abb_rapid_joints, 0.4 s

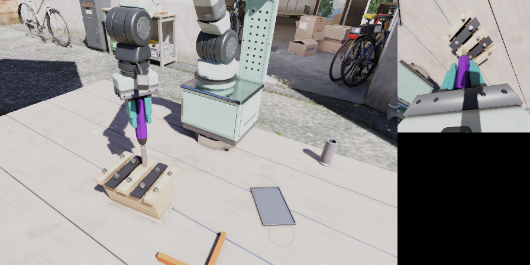R joints 4 22 8 115 -4 44 120, 421 -11 275, 0 0 -100, 92 -40 0, 29. Camera 817 419 596, -72 -45 -53, -55 84 2
MoveAbsJ [3.8,21.8,7.8,114.5,-4.3,43.9,119.9], vmax, fine, tool0;
g_MoveTo 28.5;

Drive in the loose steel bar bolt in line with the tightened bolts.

MoveAbsJ [4.1,20.5,8.0,114.0,-3.5,45.6,119.3], vmax, fine, tool0;
g_MoveTo 18.4;
